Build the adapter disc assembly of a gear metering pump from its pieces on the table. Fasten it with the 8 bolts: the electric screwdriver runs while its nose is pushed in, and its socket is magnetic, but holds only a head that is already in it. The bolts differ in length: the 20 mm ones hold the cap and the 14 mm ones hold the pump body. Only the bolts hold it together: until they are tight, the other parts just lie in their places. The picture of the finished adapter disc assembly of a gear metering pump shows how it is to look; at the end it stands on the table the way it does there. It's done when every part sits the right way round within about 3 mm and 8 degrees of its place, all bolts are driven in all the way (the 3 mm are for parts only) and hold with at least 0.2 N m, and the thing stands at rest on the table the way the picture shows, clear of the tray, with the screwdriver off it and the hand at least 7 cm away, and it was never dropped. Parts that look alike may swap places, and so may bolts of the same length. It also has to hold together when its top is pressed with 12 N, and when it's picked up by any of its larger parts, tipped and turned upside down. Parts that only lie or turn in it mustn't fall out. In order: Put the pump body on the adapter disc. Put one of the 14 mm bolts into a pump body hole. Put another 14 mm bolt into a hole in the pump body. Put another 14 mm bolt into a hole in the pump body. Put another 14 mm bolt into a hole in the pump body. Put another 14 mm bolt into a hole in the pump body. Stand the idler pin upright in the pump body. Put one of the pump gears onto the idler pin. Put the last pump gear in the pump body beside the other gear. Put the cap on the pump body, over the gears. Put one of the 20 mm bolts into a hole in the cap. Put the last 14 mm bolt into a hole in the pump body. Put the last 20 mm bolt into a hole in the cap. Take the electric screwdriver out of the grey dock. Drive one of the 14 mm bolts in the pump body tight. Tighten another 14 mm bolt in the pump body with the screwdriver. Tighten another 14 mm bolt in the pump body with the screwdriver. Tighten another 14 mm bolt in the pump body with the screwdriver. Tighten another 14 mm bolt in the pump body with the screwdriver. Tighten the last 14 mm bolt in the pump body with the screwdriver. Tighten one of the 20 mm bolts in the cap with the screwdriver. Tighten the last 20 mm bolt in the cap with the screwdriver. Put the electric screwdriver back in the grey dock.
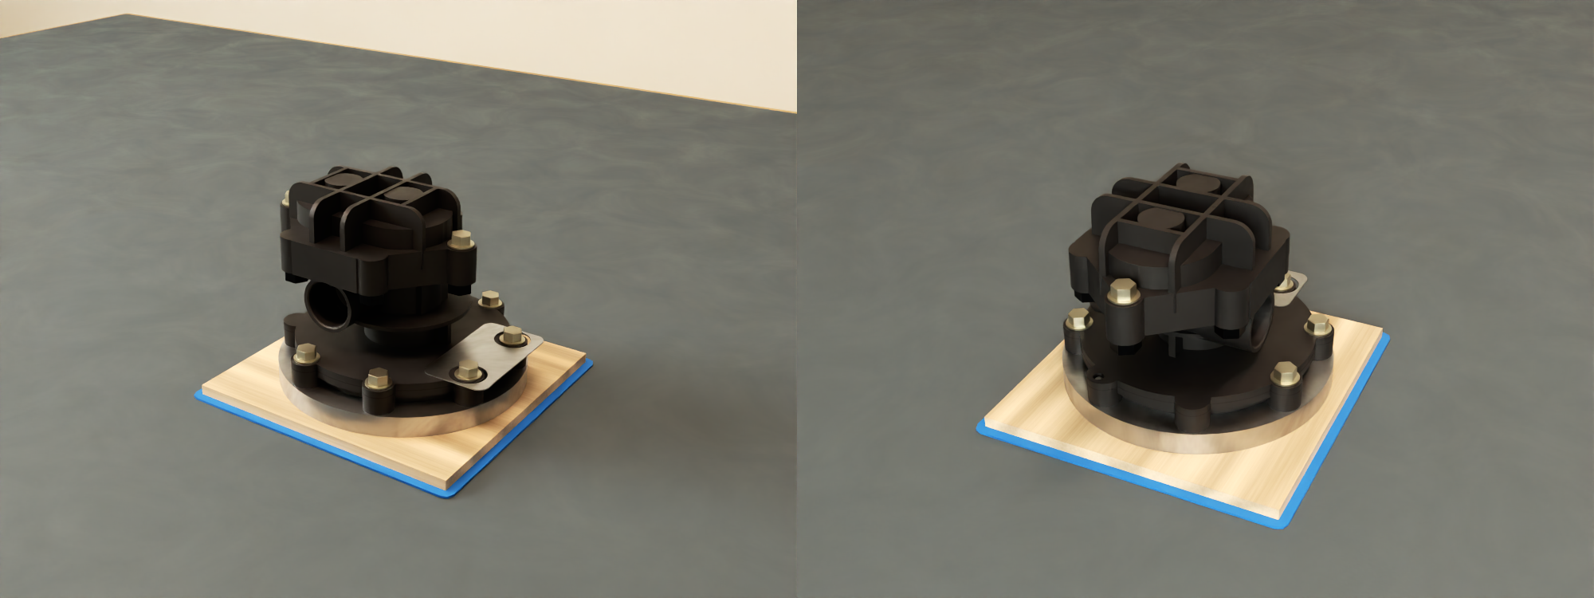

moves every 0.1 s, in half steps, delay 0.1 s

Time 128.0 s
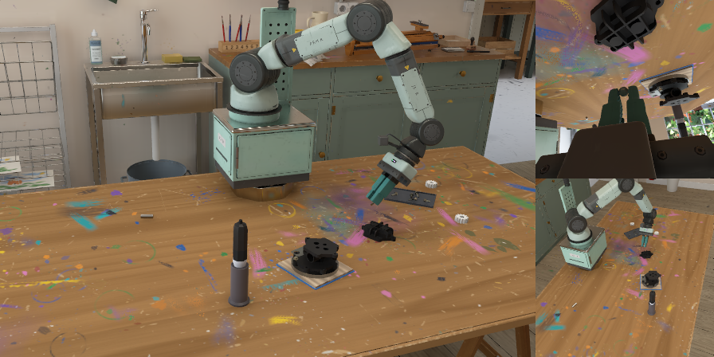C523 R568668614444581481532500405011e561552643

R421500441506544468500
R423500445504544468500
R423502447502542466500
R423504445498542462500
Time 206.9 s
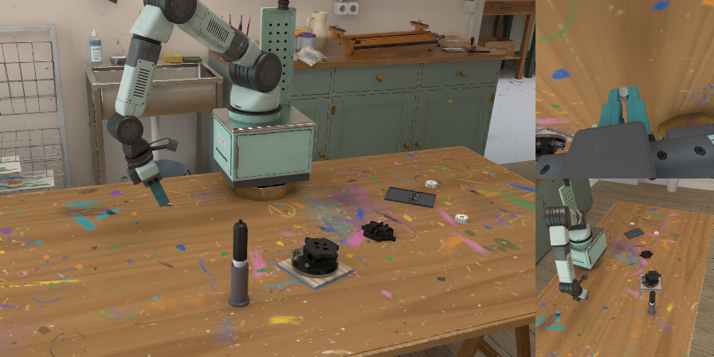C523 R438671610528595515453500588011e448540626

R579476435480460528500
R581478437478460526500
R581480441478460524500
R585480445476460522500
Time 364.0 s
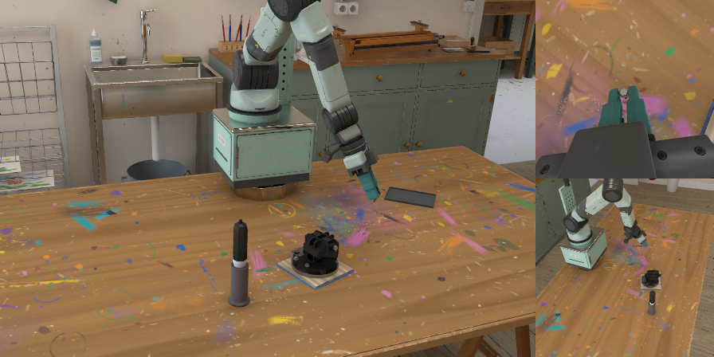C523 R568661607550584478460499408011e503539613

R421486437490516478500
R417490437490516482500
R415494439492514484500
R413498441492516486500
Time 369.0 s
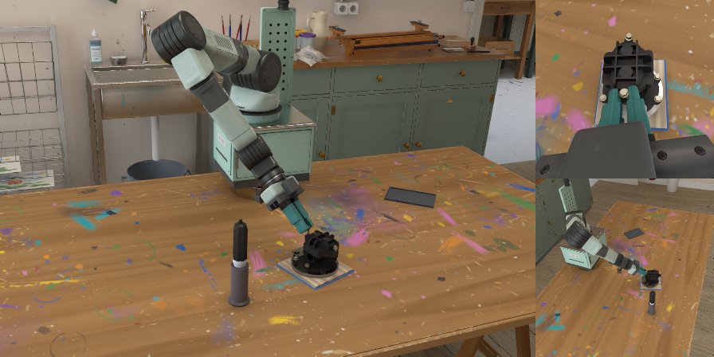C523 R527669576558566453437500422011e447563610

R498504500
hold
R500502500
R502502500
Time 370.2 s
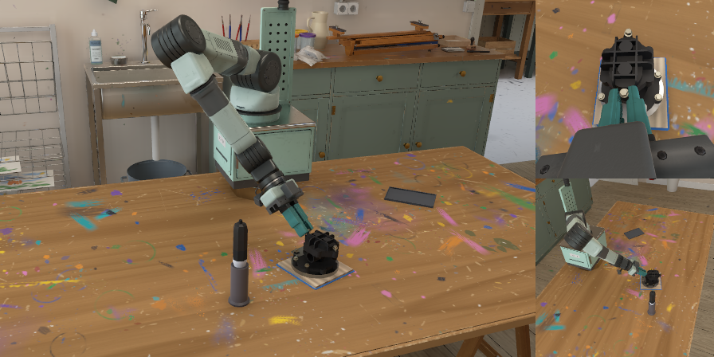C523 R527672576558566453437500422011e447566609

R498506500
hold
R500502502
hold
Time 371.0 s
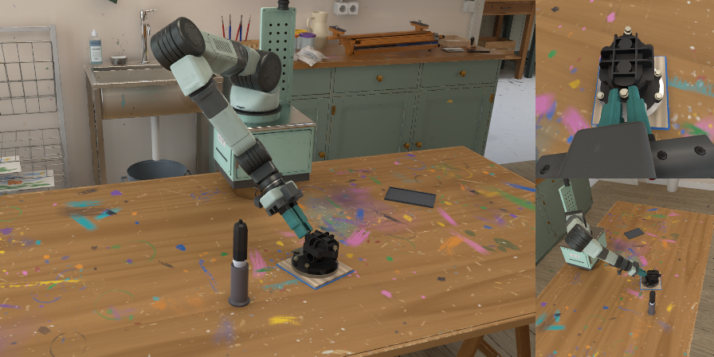C523 R527673576558566452437499422011e447567609

hold
hold
hold
hold
hold
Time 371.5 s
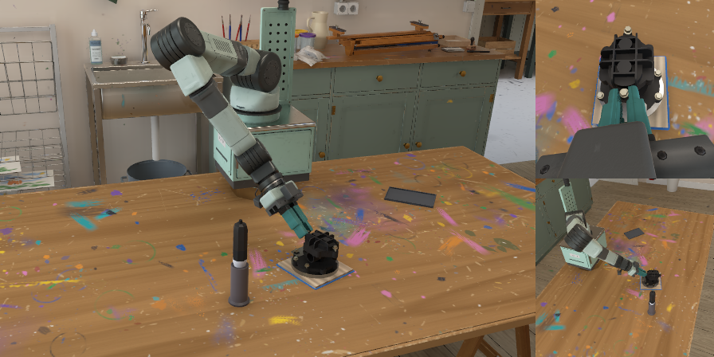C523 R527673576558566452437499422011e447567609

hold
hold
hold
hold
hold
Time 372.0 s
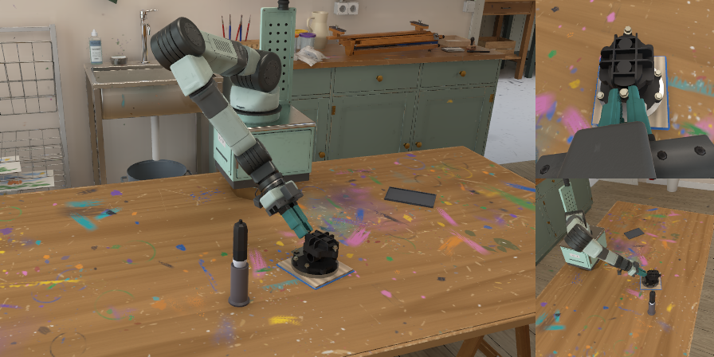C523 R527673576558566452437499422011e447567609

hold
hold
hold
hold
hold
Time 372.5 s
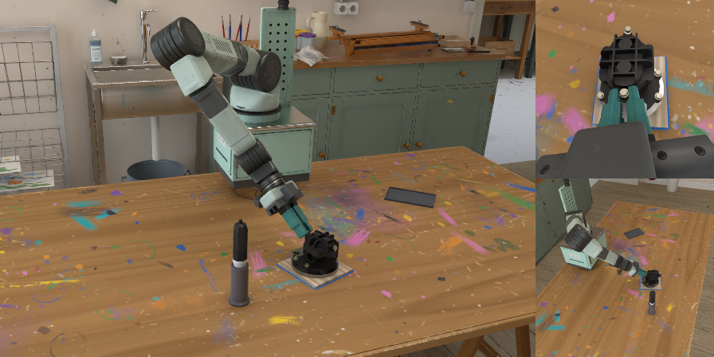C523 R527673576558566452437499422011e447567609

hold
hold
hold
hold
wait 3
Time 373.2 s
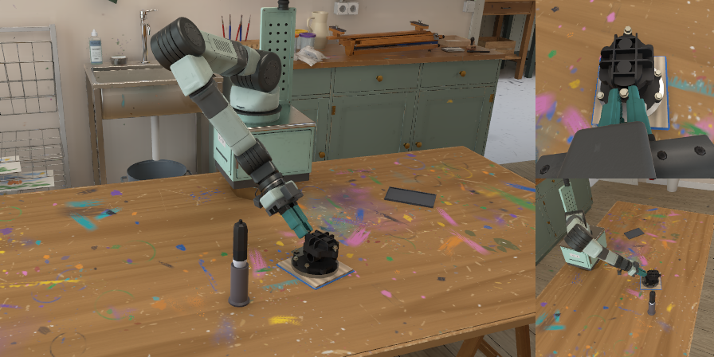C523 R527673576558566452437499422011e447567609

hold
hold
hold
hold
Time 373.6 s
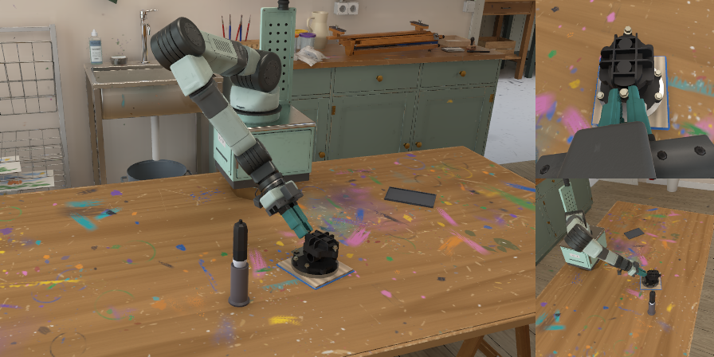C523 R527673576558566452437499422011e447567609

hold
hold
hold
hold
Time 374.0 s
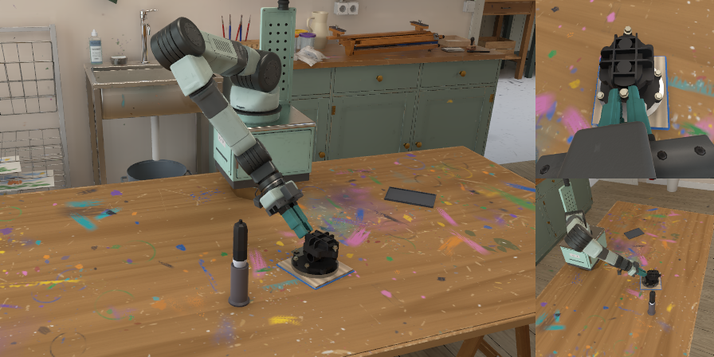C523 R527673576558566452437499422011e447567609

hold
hold
hold
hold
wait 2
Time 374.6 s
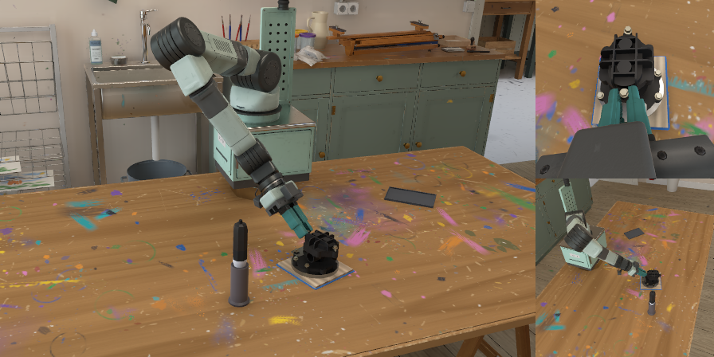C523 R527673576558566452437499422011e447567609

hold
hold
hold
hold
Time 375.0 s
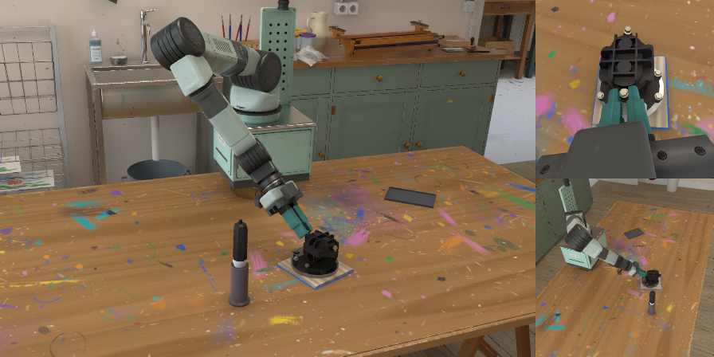C523 R527673576558566452437499422011e447567609

hold
hold
hold
R500502500502500500514
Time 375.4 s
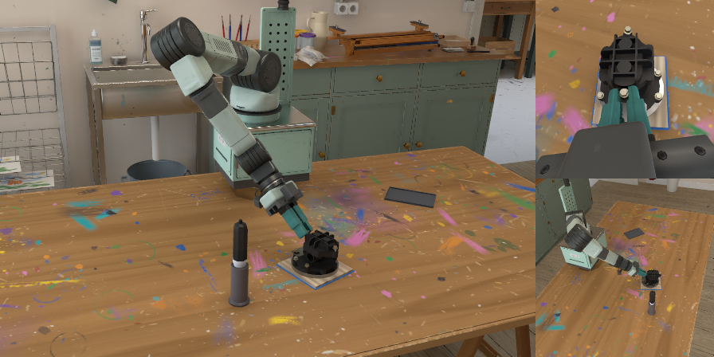C523 R527673576558566452437499422011e447567609

R500502500502500500506
hold
hold
hold
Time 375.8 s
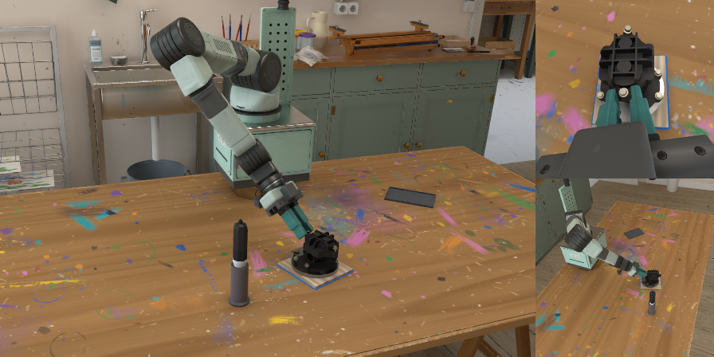C523 R527673576558566453437500422017e447567609

R498496502
R494488504
R490480506500502502500
R484472504502504504504
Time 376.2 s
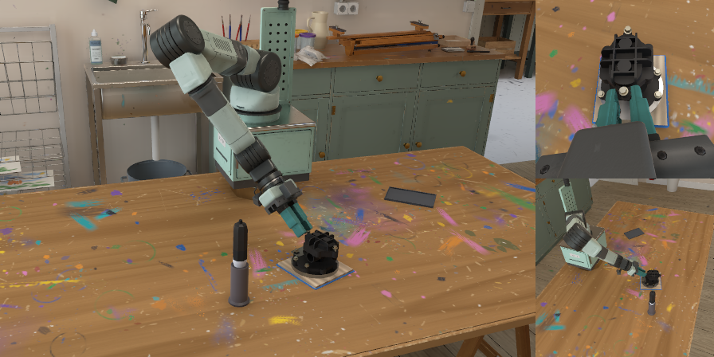C523 R526671577558567453437500423017e446564610

R476462498508508510500
R470456486514512516512
R466456472522518522500
R460454458530526528511
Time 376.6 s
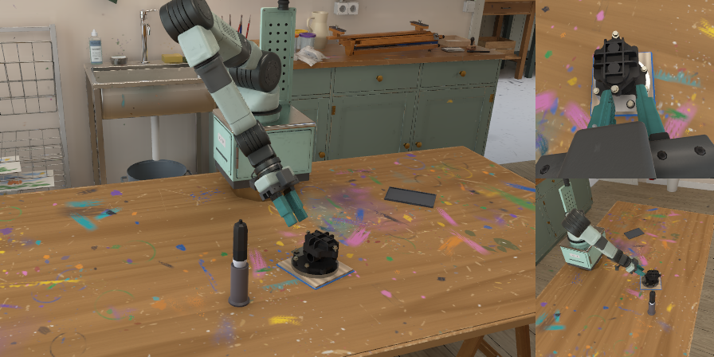C523 R518661573542580457428500430035e456546616

R457452448534530530500
R457448440536534528510
R453446434536536524500
R449444431536538520507
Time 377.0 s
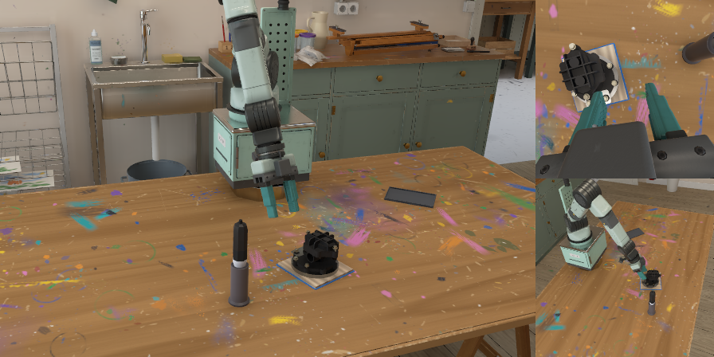C523 R510651561519594470415501448050e485529622

R449448429534540518500
R449452427532540514503
R447458427526540510500
R445462429522540508500
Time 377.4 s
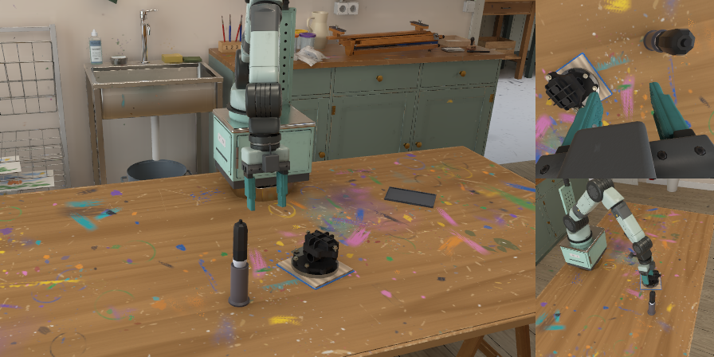C523 R499640546503599490403501476060e497533617

R451472438518536504500
R457484444512530502500
R468500460506522502500
R478508474504516500500
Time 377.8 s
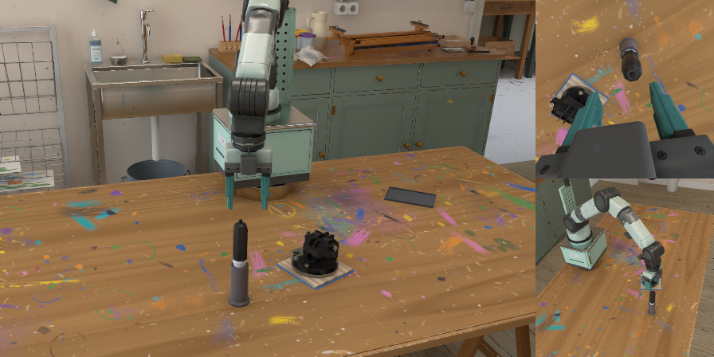C523 R489637533500600500400500500060e496544608

R488510486502508500500
R494512494
hold
hold
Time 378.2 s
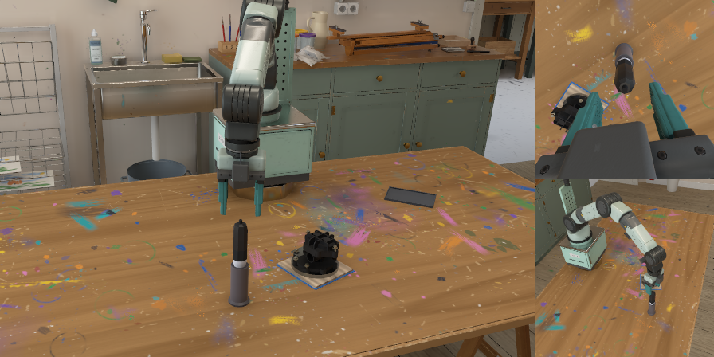C523 R488638532500600501400500502060e496547606

hold
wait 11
R500502500500498500495
R500508500500492500500
R500518500500486500490
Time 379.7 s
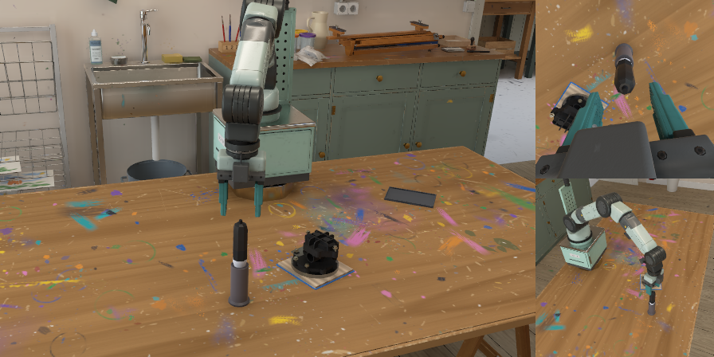C523 R488639532500600501400500499055e496547606

R500530498500482500500
R500542498498482500497
R498550500498488500500
R498556502
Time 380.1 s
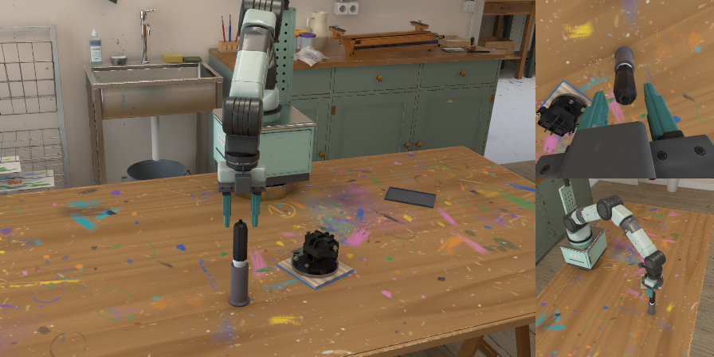C523 R488649532500600500401500487047e495551604

R498556500
R498550500
R500542500
R500536500500500500503
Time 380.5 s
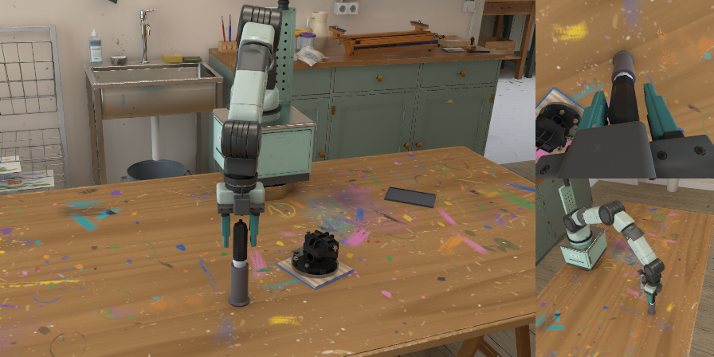C523 R488659532500600500401500487047e494556601

R500526500
R498518500
R500510500500500500494
R500506500
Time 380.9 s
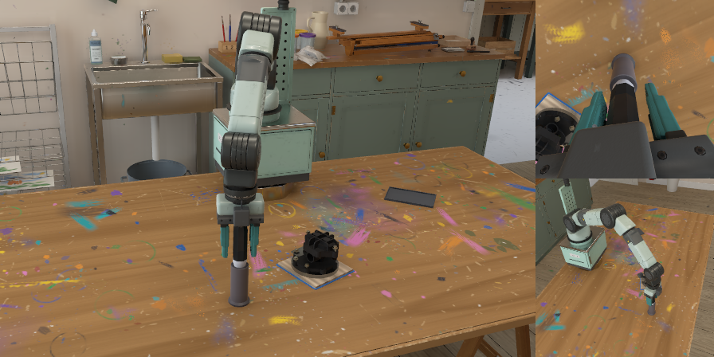C523 R488663532500600500401500487050e494559600

hold
hold
R500500500500500500460
R500500500500500500460
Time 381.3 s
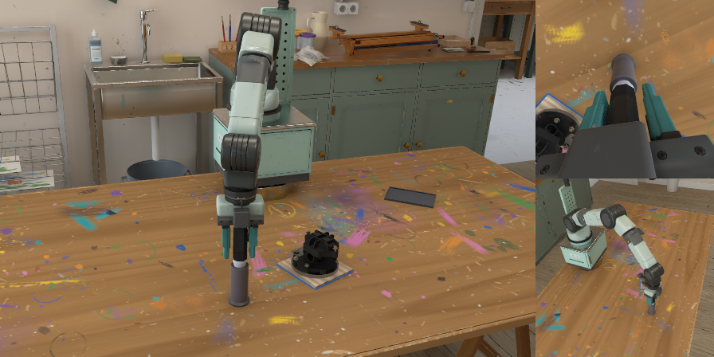C523 R488663532500600500401500487032e494559600

R500500500500500500468
hold
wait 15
R498494500
R498488500
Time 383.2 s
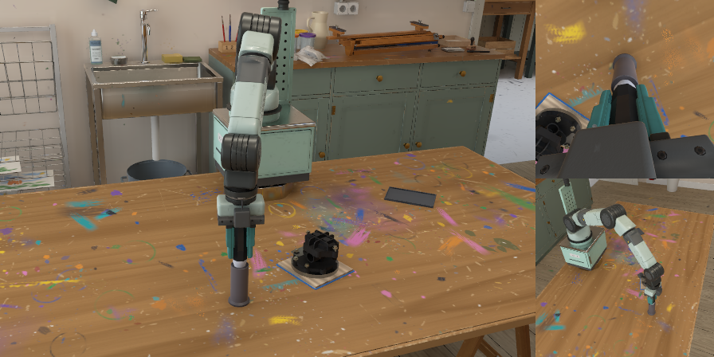C523 R488663532500600500401500487030e494559600

R498476500
R500462502
R502452502
R502446500
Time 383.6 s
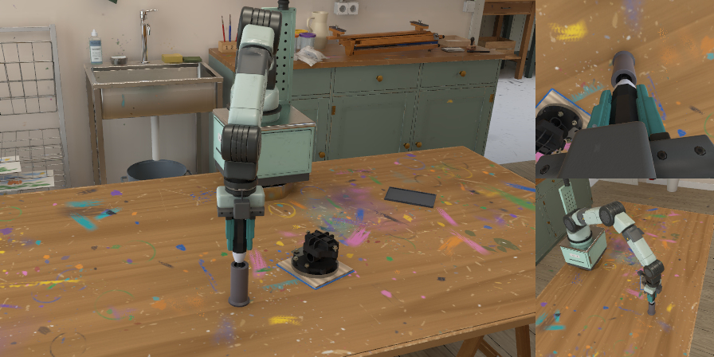C523 R488654532500600500401500487030e494555602

R500440500
R500438498
R502440500
R506440502500498500500
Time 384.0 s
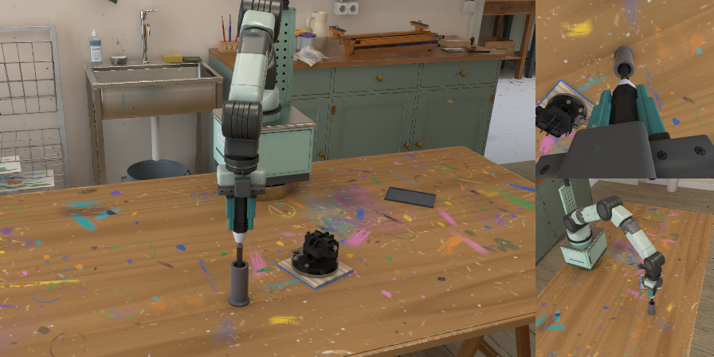C523 R488642532500600500401500487030e494548605

R516450508500492500500
R532460516500486500500
R554476529500478500500
R570490537500470500500
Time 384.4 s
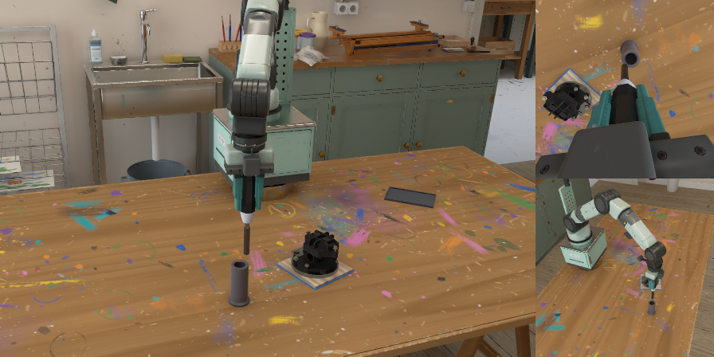C523 R495635536500600500403500477030e497542610

R578506547500466500500
R585516553502462500500
R581524555502462500500
R577532553500464500500
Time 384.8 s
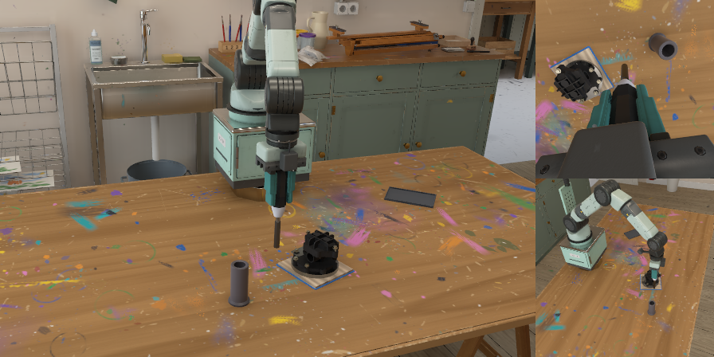C523 R513638547500600500413500451030e504536615

R564538547500470500500
R556542543500476500500
R540540534500484500500
R526534524500492500500
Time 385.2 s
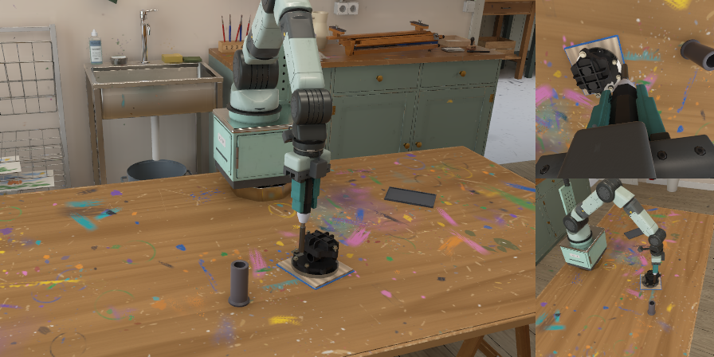C523 R525647556500600499423499436030e509536617

R512524516
R506516508
hold
hold
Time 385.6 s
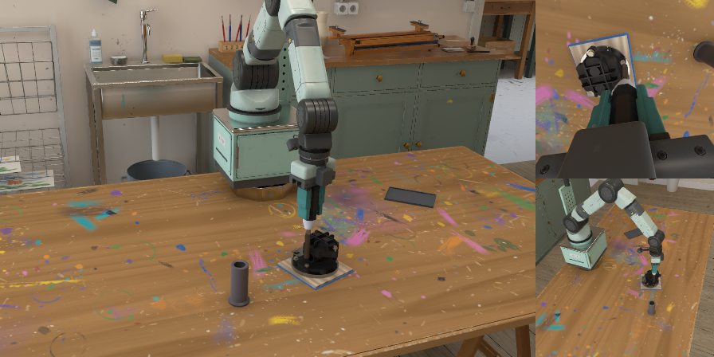C523 R526651558500600500424499435030e510537616

R500498500
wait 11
R500504502
R502512504
R502516502
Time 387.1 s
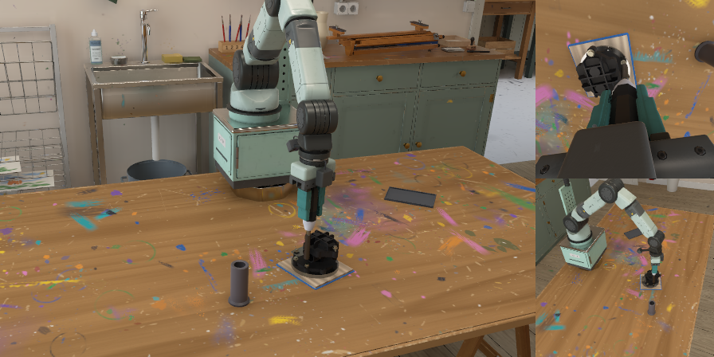C523 R527653559500600500424499435030e511538616

R502518500
R500514500
R500510500
R498510500
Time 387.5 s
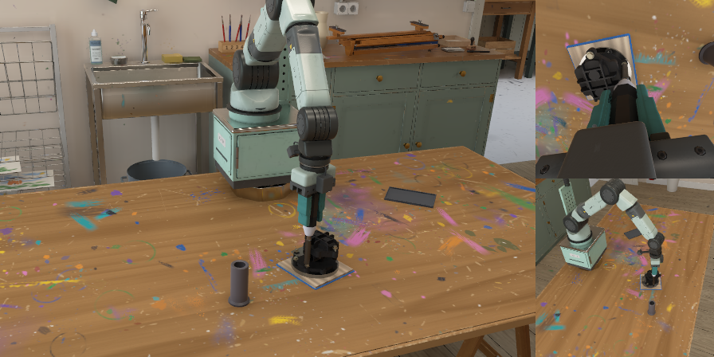C523 R527656559500600500424500435030e511539615

hold
hold
hold
hold
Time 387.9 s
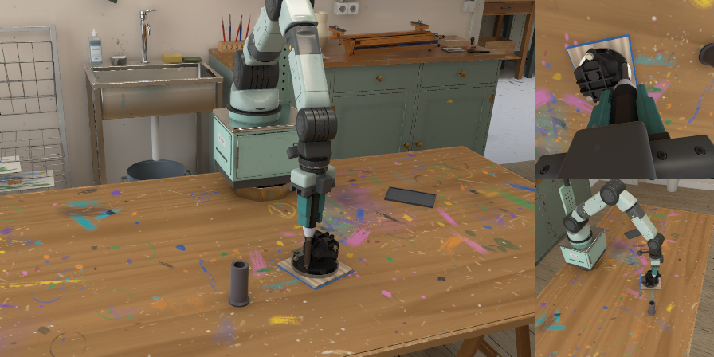C523 R527656559500600500424500435030e511540614

R500508502
hold
hold
hold
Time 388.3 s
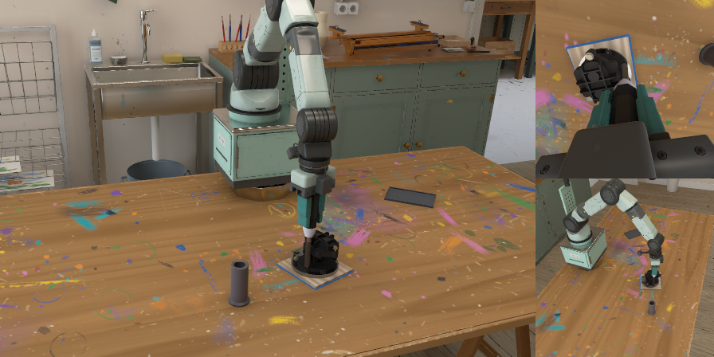C523 R527657559500600499424499435030e511540614

R498504502
R498506502
R498508502
hold
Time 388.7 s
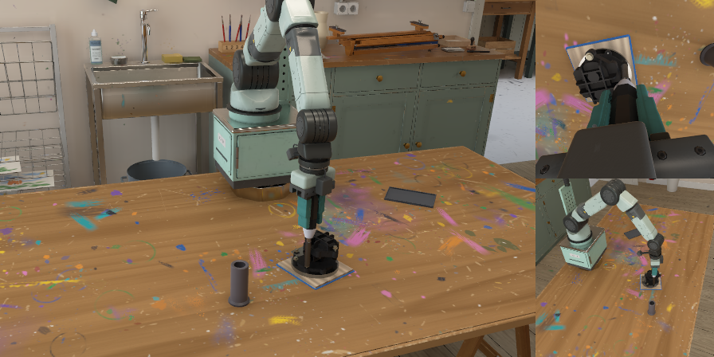C523 R527657559500600499424500435030e511540614

hold
R498506502
R498508502
hold
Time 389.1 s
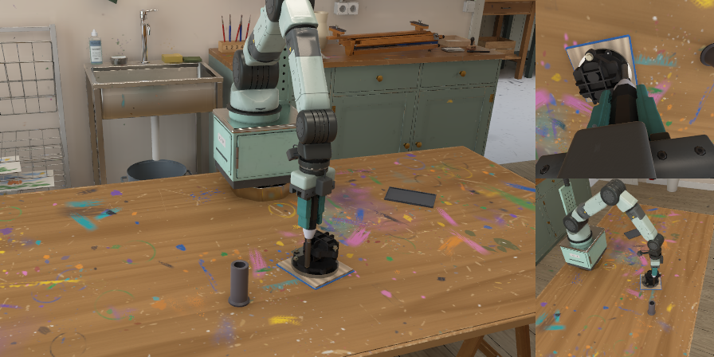C523 R527657559500600499424500435030e511540614

hold
hold
R498508502
hold
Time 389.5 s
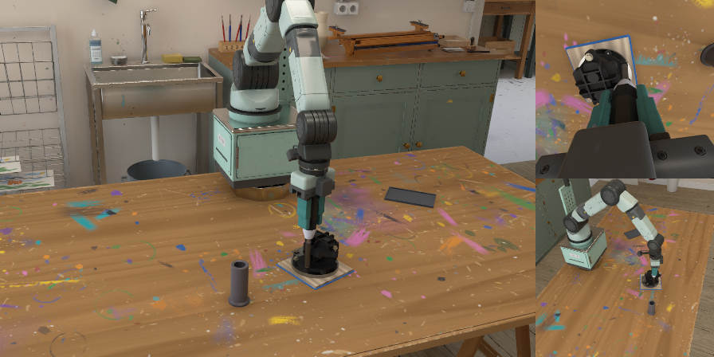C523 R527657559500600499424500435030e511540614

hold
hold
R498508502
hold
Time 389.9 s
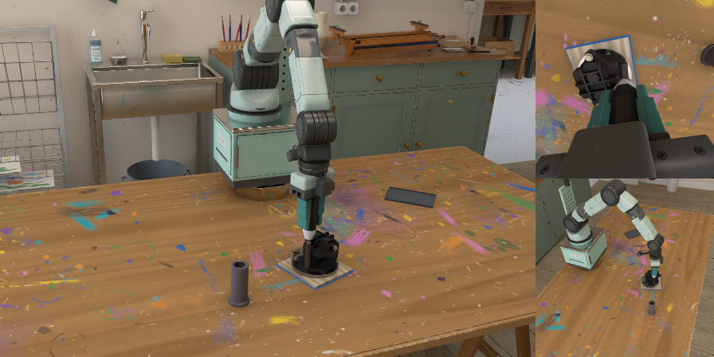C523 R527658559500600499424500435030e511540614

hold
R498508502
hold
hold
